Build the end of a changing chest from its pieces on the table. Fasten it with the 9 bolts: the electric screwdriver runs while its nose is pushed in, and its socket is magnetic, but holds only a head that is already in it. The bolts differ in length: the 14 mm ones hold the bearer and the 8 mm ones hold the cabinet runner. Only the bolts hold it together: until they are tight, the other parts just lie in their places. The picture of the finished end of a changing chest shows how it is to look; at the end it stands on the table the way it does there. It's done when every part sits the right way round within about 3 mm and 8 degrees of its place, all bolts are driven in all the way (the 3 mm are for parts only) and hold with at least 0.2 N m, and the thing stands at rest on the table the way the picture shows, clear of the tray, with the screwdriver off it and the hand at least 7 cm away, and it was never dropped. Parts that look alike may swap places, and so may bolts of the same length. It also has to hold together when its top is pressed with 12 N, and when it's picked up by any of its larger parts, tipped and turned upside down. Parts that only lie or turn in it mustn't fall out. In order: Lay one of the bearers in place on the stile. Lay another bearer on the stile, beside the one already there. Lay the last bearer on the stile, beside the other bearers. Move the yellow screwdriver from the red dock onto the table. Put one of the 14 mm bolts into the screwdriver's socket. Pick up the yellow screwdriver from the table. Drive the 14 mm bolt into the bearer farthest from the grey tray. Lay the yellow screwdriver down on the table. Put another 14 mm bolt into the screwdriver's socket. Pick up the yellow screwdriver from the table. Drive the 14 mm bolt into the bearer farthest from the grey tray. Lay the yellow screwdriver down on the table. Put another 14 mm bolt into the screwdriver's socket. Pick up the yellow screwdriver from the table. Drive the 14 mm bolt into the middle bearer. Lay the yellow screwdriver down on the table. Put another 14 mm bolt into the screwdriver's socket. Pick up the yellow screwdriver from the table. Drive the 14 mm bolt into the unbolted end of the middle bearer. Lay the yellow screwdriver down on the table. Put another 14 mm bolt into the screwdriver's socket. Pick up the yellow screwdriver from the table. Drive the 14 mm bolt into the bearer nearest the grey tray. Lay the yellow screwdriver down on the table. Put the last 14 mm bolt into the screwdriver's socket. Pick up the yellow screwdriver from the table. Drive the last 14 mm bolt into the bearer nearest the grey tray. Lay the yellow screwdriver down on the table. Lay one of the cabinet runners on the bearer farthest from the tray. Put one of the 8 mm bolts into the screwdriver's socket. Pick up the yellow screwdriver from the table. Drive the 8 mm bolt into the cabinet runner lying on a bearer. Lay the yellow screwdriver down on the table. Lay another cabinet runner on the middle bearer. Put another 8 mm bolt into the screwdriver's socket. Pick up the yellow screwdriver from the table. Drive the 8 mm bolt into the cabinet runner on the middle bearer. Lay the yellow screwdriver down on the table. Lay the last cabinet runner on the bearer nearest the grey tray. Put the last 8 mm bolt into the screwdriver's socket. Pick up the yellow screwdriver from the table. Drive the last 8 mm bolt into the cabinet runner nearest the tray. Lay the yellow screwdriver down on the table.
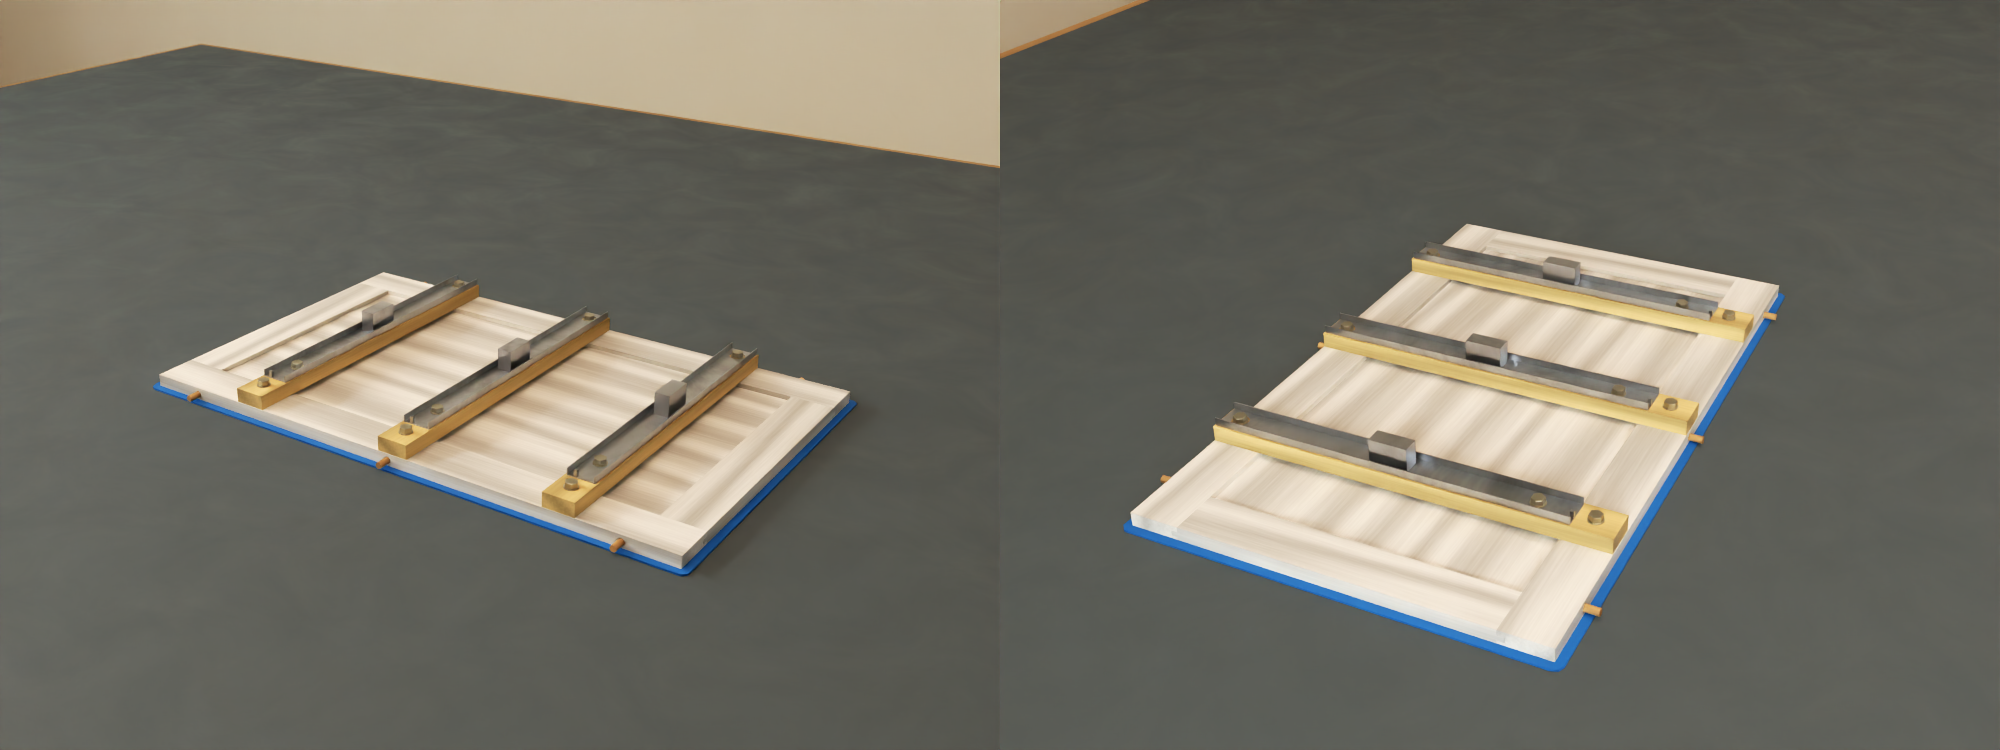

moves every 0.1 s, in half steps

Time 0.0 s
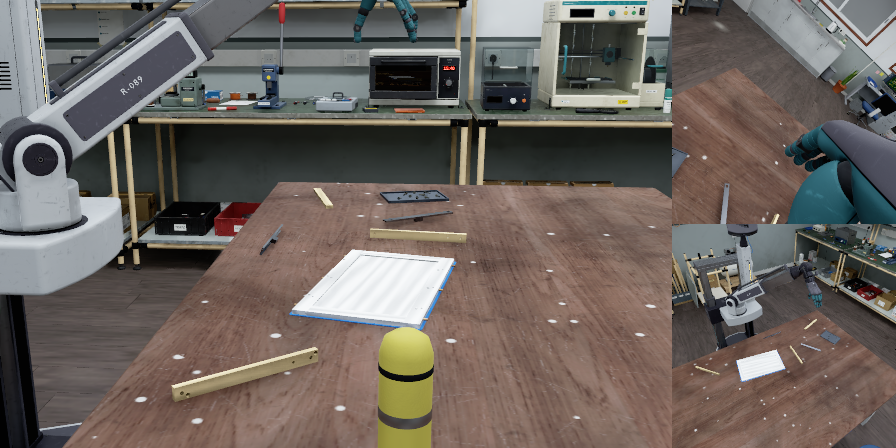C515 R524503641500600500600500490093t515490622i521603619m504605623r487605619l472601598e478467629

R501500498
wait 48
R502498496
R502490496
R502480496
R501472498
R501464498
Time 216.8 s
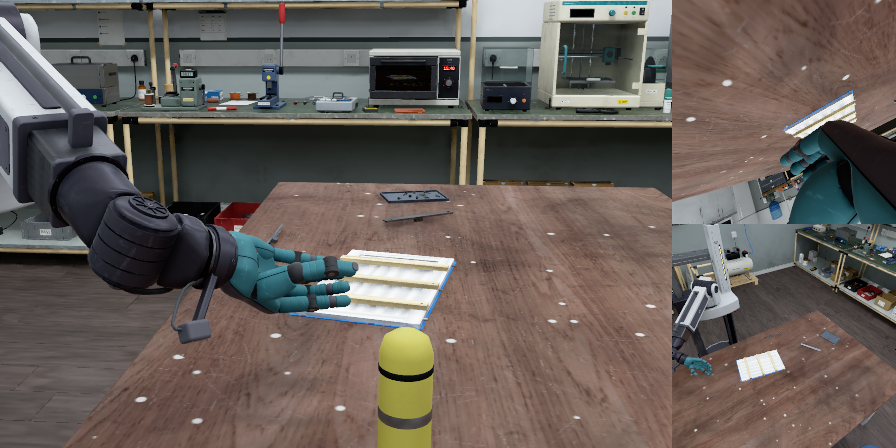C515 R498566434600496507497562578070t515505622i521590623m504590623r488591619l472590603e435538430

R498500443520532492500
R499500445518530491500
R499498445518532491500
R500498448518532491500
R500500448518532491500
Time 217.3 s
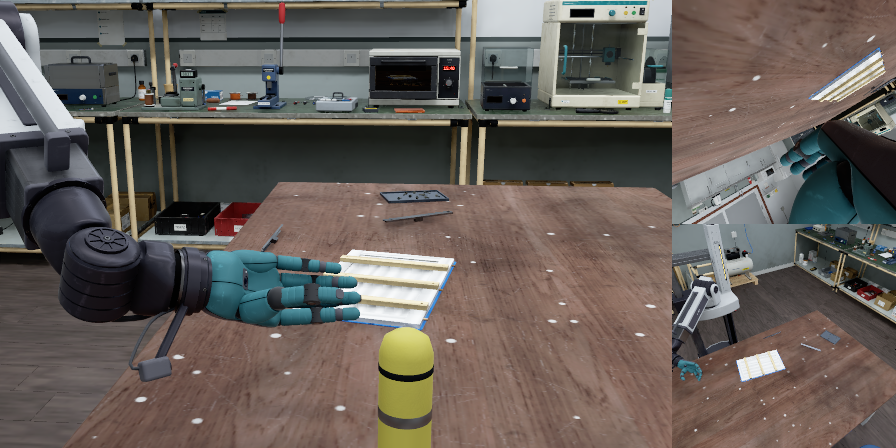C515 R497565420597490480523548584070t515505622i521590623m504590623r488591619l472590603e429544427

R502500447518530491500
R502498447518530491500
R502498447517532493500
R501498449517532493500
R503498450518532491500
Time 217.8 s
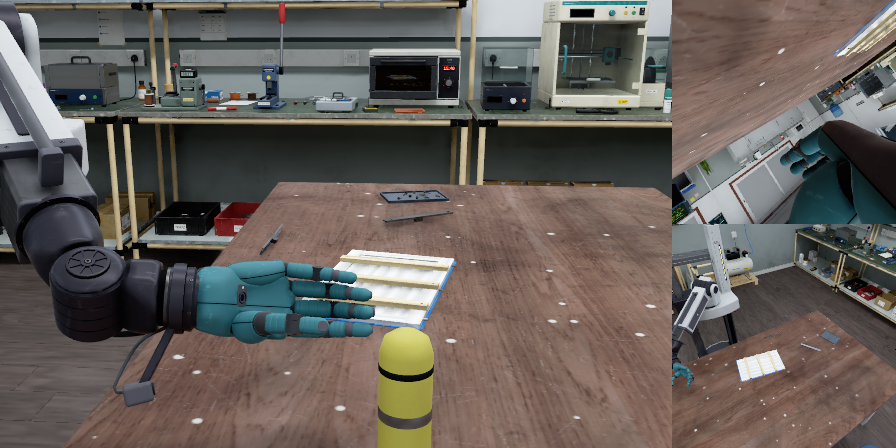C515 R497564403585489449552530580070t515505622i521590623m504590623r488591619l472590603e427547426

R504498448518530491500
R504496448518530491500
R502498447515532492500
R502498447515532492500
R502498447518530491500
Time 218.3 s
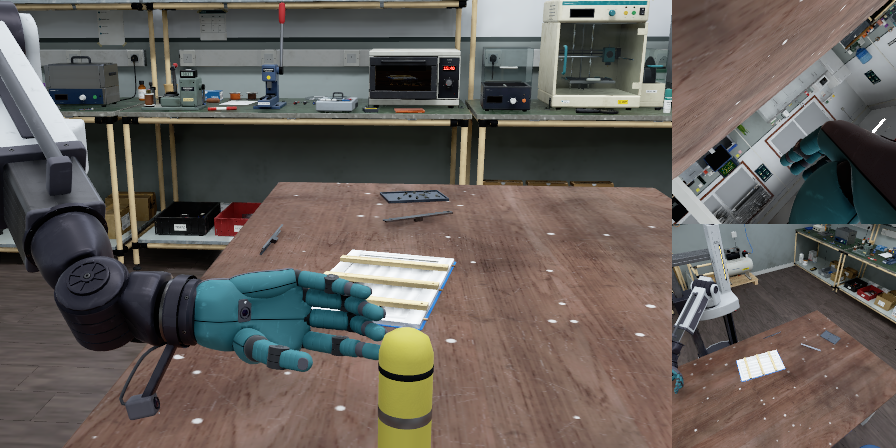C515 R496564387567493426574513566070t515505622i521590623m504590623r488591619l472590603e429549426

R504496448518530491500
R505496451516530490500
R505498460513524493500
R504498471509518496500
R504498484506510496500
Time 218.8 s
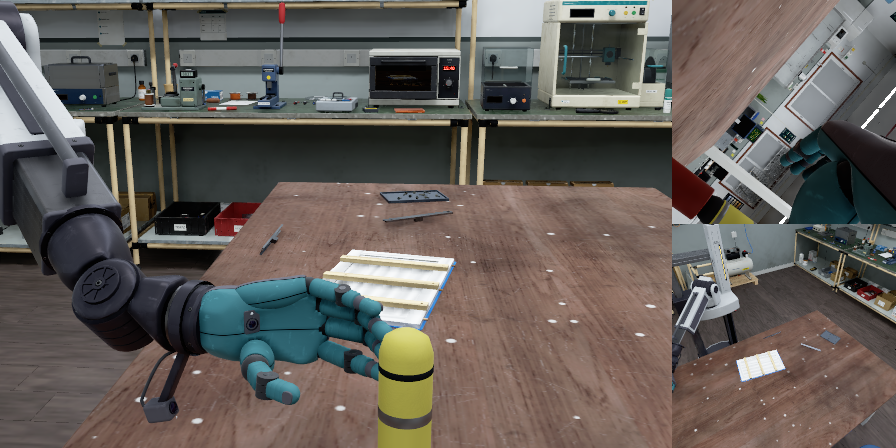C515 R496563376549500413587500549070t515505622i521590623m504590623r488591619l472590603e434550424

R503500495503504499500
hold
hold
R502500501
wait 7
R503500499
R506500492
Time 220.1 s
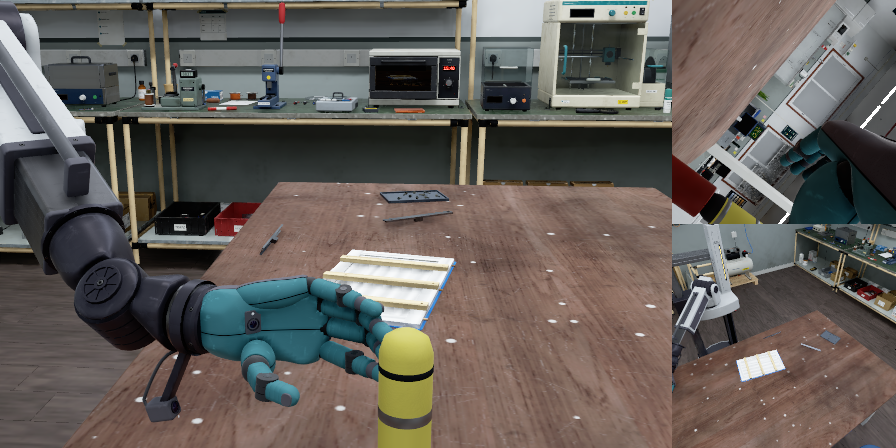C515 R496563375548500413587500548070t515505622i521590623m504590623r488591619l472590603e434550424

R511500483
R516500468
R521500455500502500500
R525500446
R528498445t500502500i500498500m500498500r500498500l500504499
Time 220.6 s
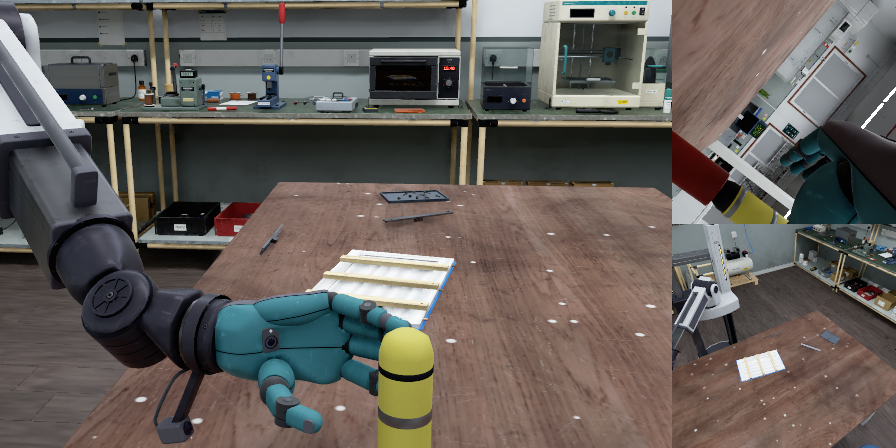C515 R501563365548500412588499548070t515505622i521590623m504590623r488591619l472591603e439550416

R526498448i500499500m499500500r500496500l500501500
R524500454t500508500i500496501m500498500l500498501
R521502463t500516499i500492501m500495500l501495502
R518500473t501524497i500488501m500493500
R514500482t501520496i500489500m500493499
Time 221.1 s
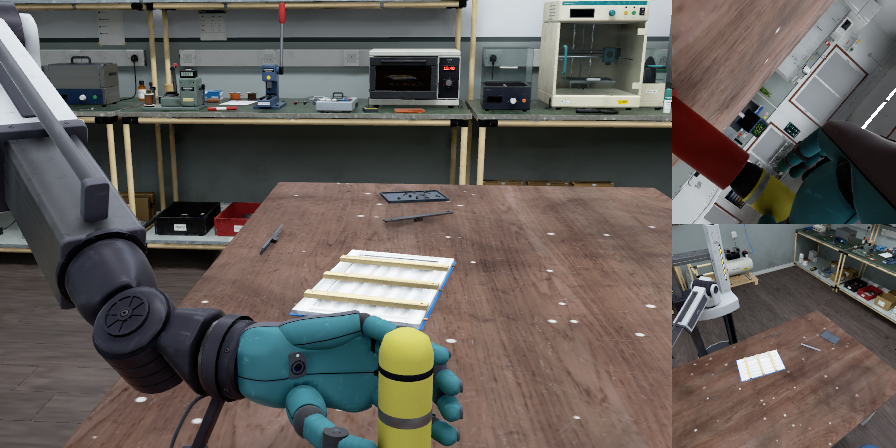C515 R506563355548500412588499548049t516520621i521582624m504585623r488587619l472588604e445551405

R508500488t501512498
Rt500481501i500508499m500503500
Rt500476502
Rt500475501
Rt500493500
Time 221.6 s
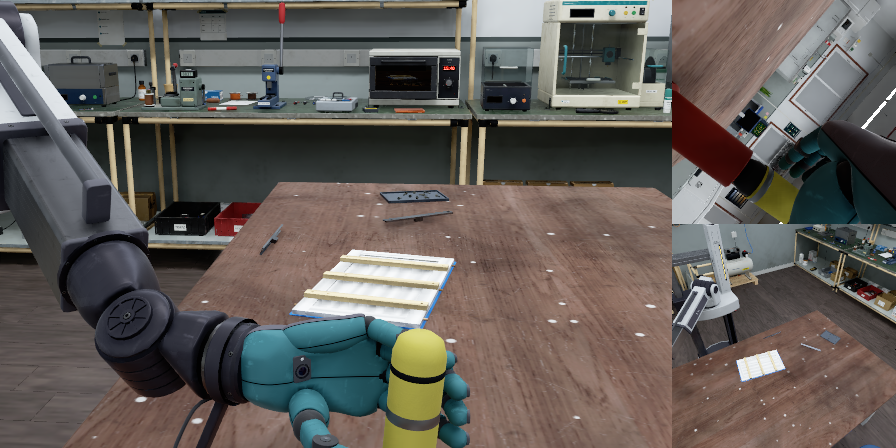C515 R507563353548500412588499548067t515503622i521585623m504586623r488587619l473588605e446551403

Rt500503500
Rt500501500i500497500m500498500r500497500l500498501
Rt500502500m500497500r500496500l500496501
Rt500504500l500497501
Rt500504500
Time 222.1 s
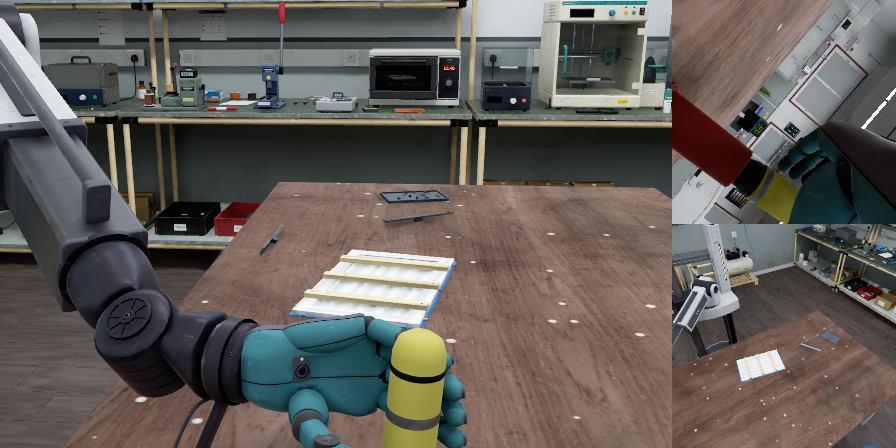C515 R507563353548500412588499548061t515507622i521583623m504583623r488584619l473585606e445551403

Rt500504500
Rt500501500i500499500
Rt500506500i500494500m500497500r500496500l500497501
Rt500514499i500489500m500495500
Rt501522496i500486499m500492499r500497500l500497501
Rt501521495i500488499m500492499
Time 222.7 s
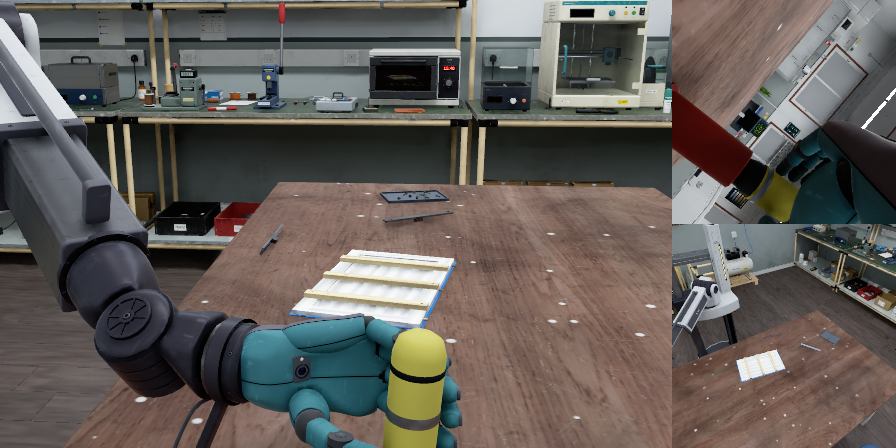C515 R507563353548500412588499548038t515522621i521573623m504578623r488580619l472582606e445551403

Rt501510498r500492500l500492501
Rt501511497i500492499m500496499
Ri499491498
Rt502516495i499486498m500493499r500496500l500496500
Rt502517495l500494500
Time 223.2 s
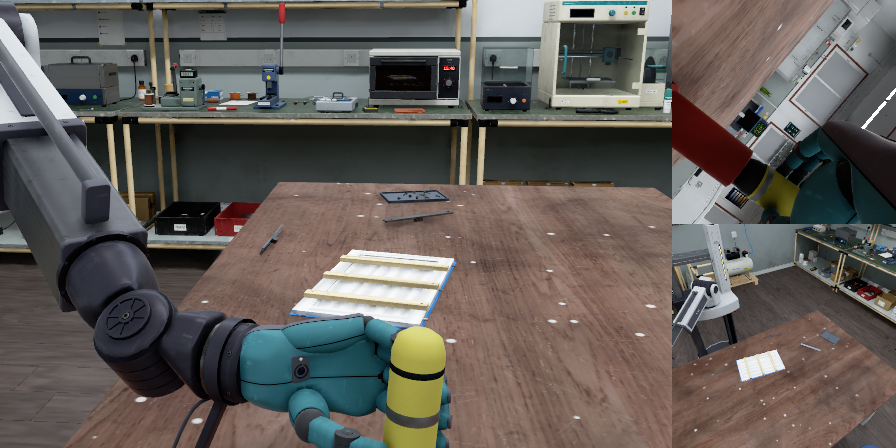C515 R507563353548500412588499548030t515526620i521570622m504572622r488573619l472574607e445551403

Rl500494500
Rt502520494i500486497m500494499r500497499l500494500
hold
hold
hold
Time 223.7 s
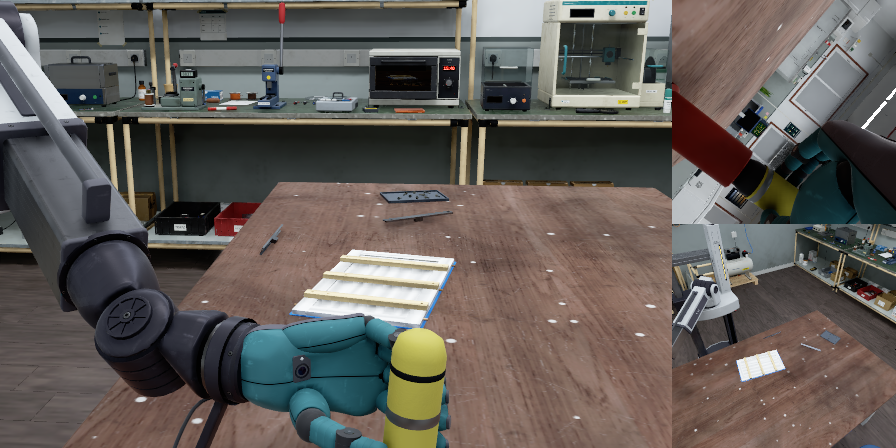C515 R507563353548500412588499548030t515525621i521568623m504570622r488571619l472566607e446551403

R503498499r500499500
R502490501
R502478501
R502462501
R502448501
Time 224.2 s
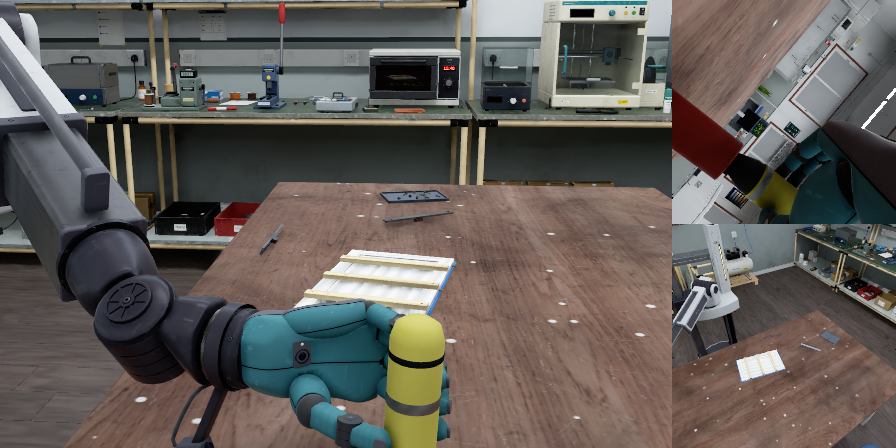C515 R507559353548500412588499548029t517525621i521569623m504570622r488571619l472566607e445547403

R502438501t500520493r500498500
R502436501i499487497
R503436499t499520493
R502438501498500499500r500498500
R500442500
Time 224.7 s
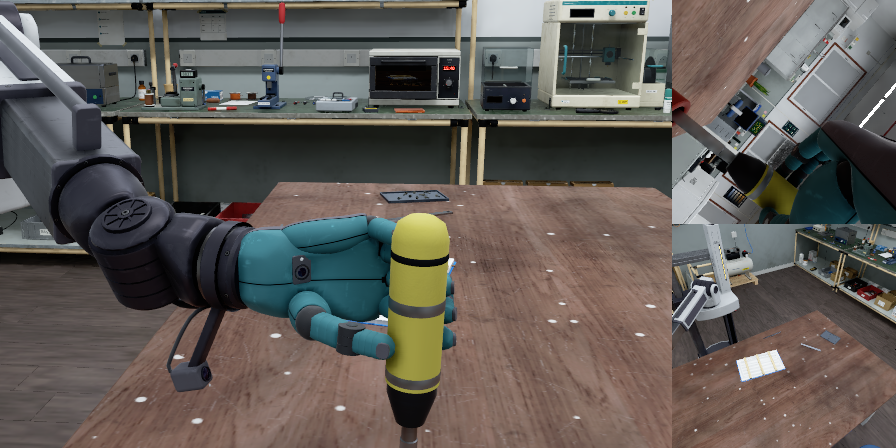C515 R507543353548500412588500548029t517525621i521569623m504570622r487570619l472566607e445533404

R500448500r500497499
R502462501
R502476501t498520493
Ri500486497r500498500
R502496501m501495499r500499500
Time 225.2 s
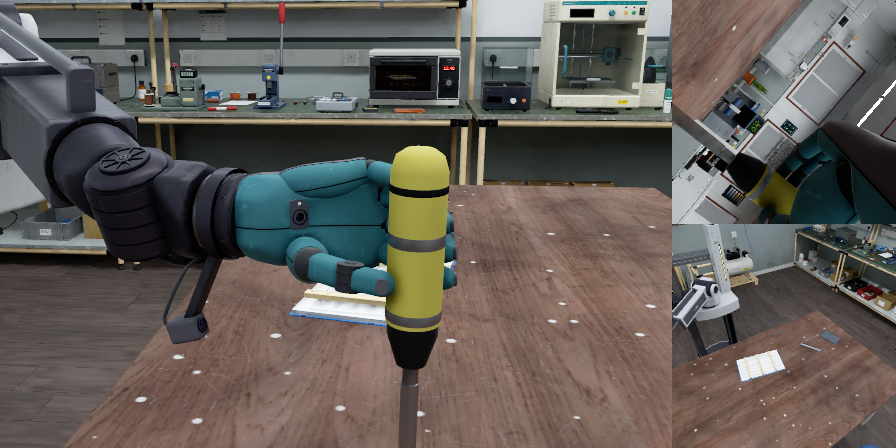C515 R507534353548500412588500548029t517525621i521569623m504570622r487570619l472566607e445526404

hold
Rr501497500
hold
hold
Rr500496499
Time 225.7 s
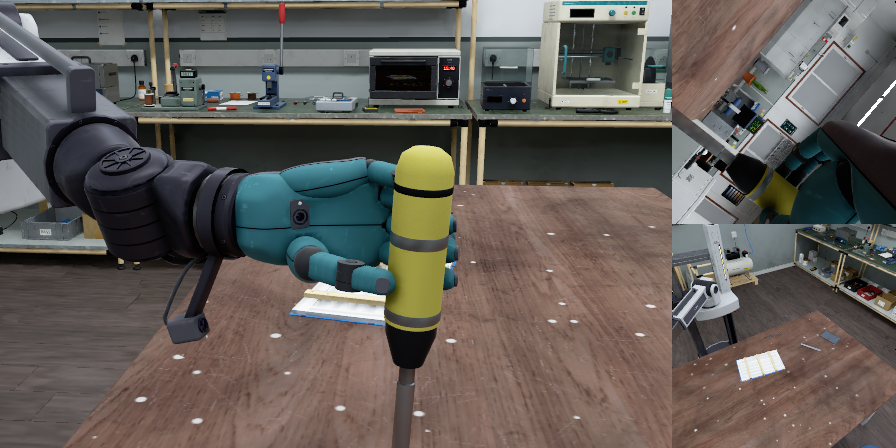C515 R507534353548500412588499548029t516525621i522569623m505570623r488570620l472566607e445526404

hold
hold
hold
Rt498520493
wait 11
Rt497520493
hold
hold
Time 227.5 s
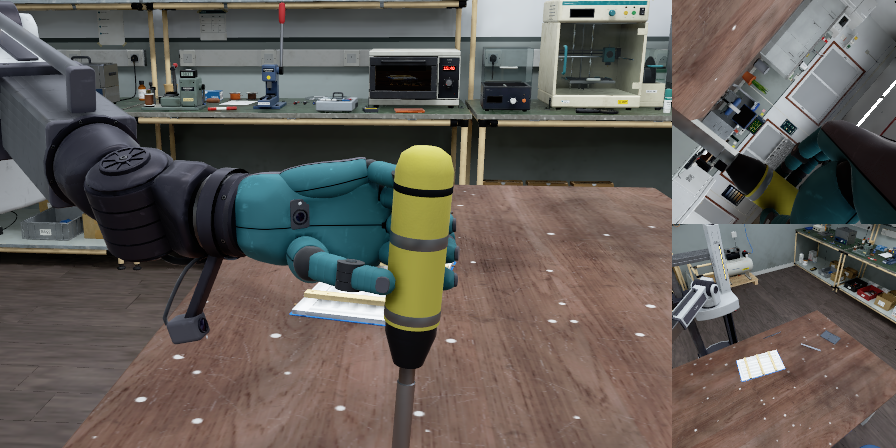C515 R507534353548500412588499548029t516525621i522569623m505570623r488570620l472566607e445526404

hold
hold
R506494505499498502500
R515490514495496504500
R527484530488492510500
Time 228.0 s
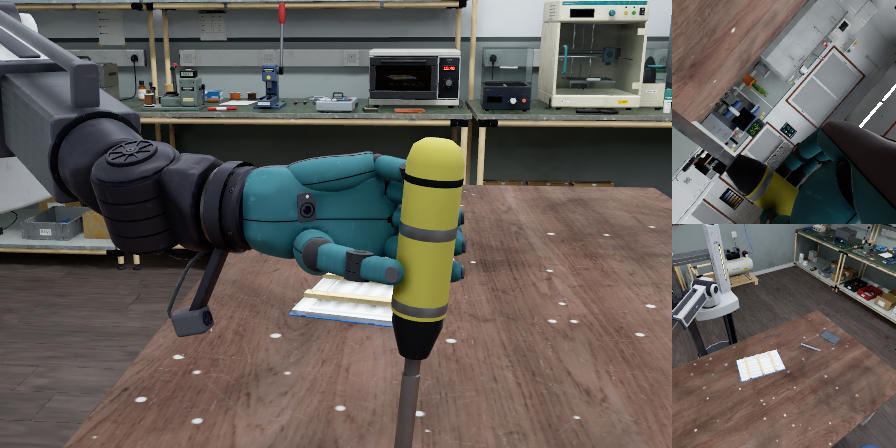C515 R509533354549499413587501549029t516525621i522569623m505570623r488570620l472566607e446525405

R542480546482490513500
R550484559478486516500
R555496564476484517500t499520493
R554506566474482516500
R555512568474482516500
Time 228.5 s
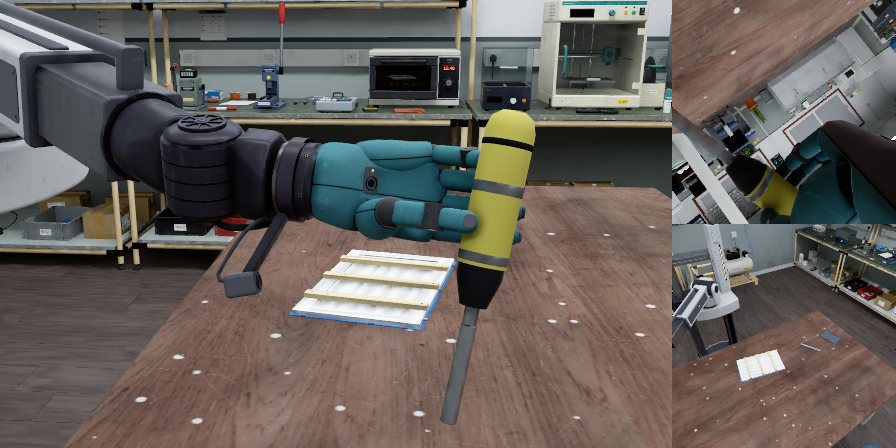C515 R523531371562489422577526558029t516525621i522569623m505570623r488570620l472566607e454522413

R554514570474482516500
R550516570474482516500
R549518572475482514500
R548520574475482514500
R547524576473480513500
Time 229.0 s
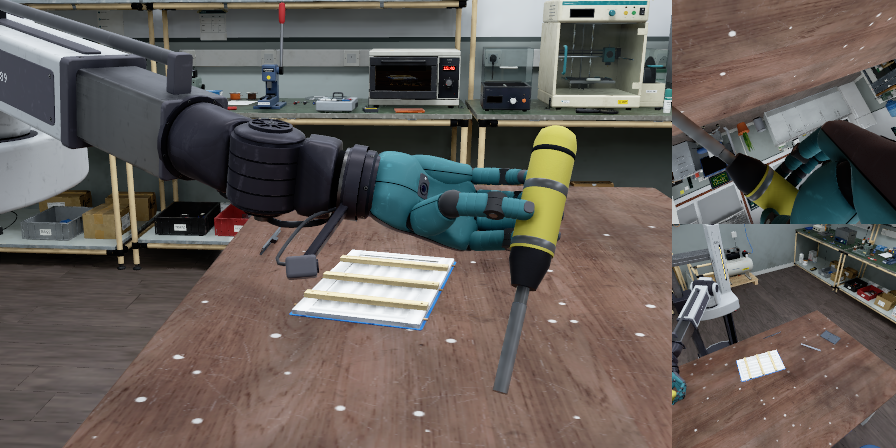C515 R537536391575481437563550559029t516525621i522569623m505570623r488570620l472566607e463524424

R542524575473480513500
R542524575473480513500
R542526575471480512500
R540528576472480511500
R535530576472480511500t499519494
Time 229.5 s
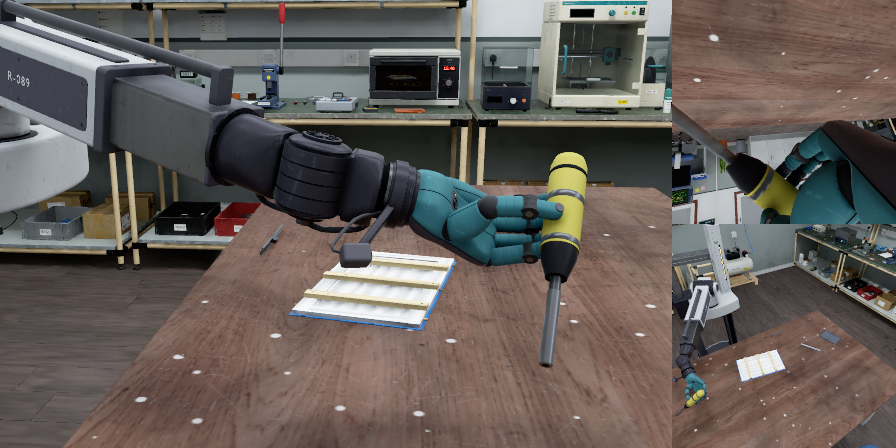C515 R547543410586476455548569554029t516526621i522569623m505570623r488570620l472566607e472528435

R532530577472480511500
R532530577473478509500
R530532578473478509500
R529534580471478508500
R526534581471478508500i499486497
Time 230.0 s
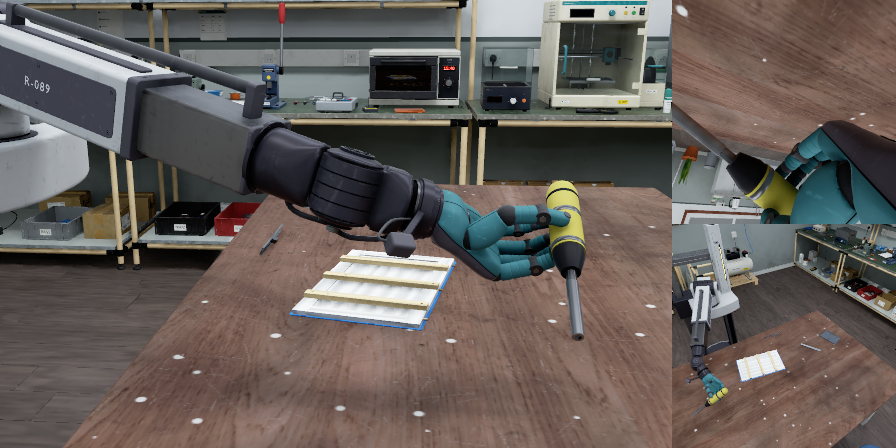C515 R556552435595474482531587539029t515526621i521569623m505570623r488570620l472566607e478533447

R523534582472478506500
R520536580472478506500
R518536579472478506500
R515534580470478505500m500494498
R513532581471476503500
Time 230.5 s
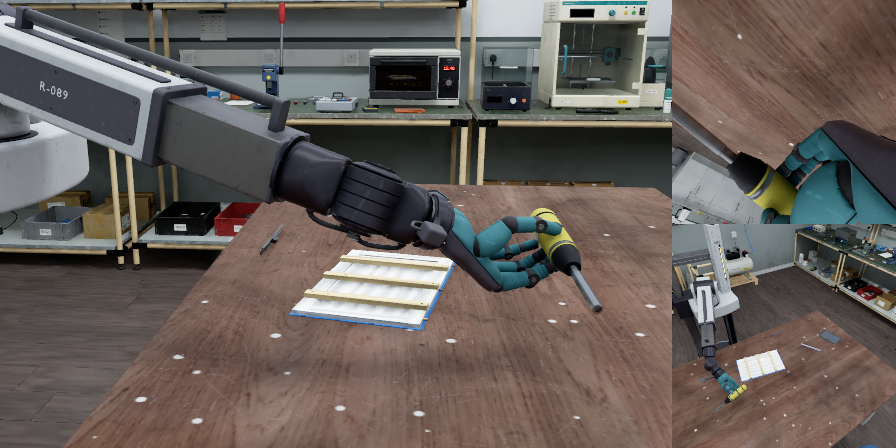C515 R561562458597478508520596520029t515526621i521569623m504570623r488570620l472566607e484538459

R513534581471476503500
R511536580471476503500t500519494
R508534581473476504500
R505532579472476502500
R503532578472476502500
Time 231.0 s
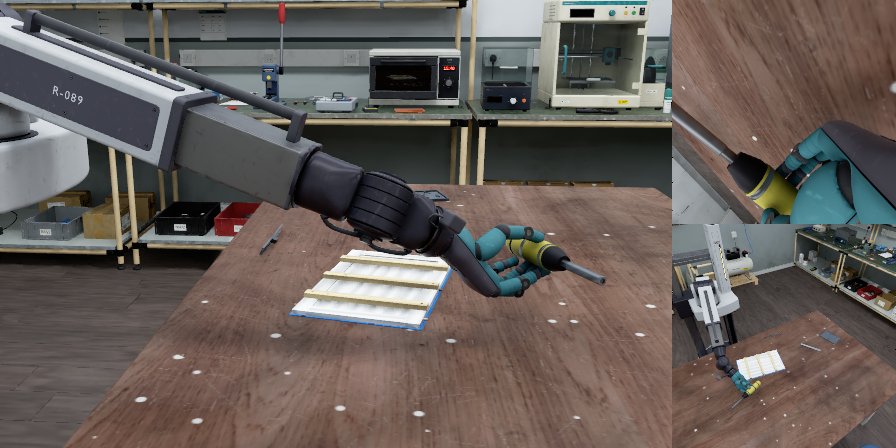C515 R563572480593485534516599498029t515526621i521569623m504570623r488570620l472566607e488544472

R499534576472476502500
R499532576472476502500
R498528575472476502500
R496526574473474500500
R493524575473474500500
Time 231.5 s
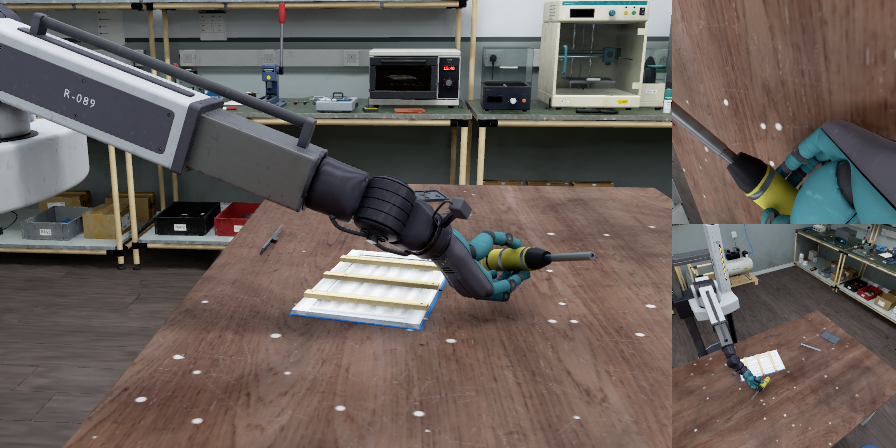C515 R562580499584496555518596478029t515526621i521569623m504571623r488570620l472566607e490547485

R493518575473474500500
R492508572472474497500t501519494
R490500569474474498500
R488494568474476498500
R487490565474476498500
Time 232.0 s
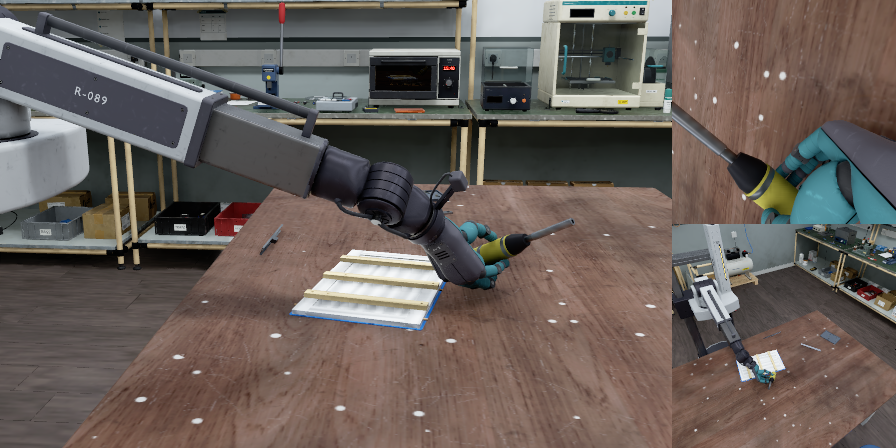C515 R559583520569511572527588460029t515526621i521569623m504570623r488570620l472566607e491546499

R486488562477476497500
R485488560479476498500m500494498
R483488559478476495500
R482488558478476495500t502519494
R480488557478476495500
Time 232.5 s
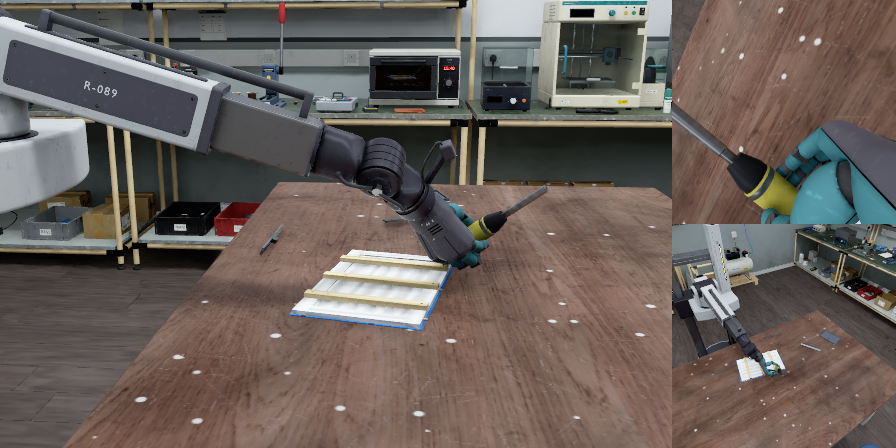C515 R553580538551528581541575448029t515526621i521569623m504570623r488570620l472566607e490541511

R481490555478474495500
R480490553478474495500
R480492553478476495500
R478494552478476495500
R476494551479474496500
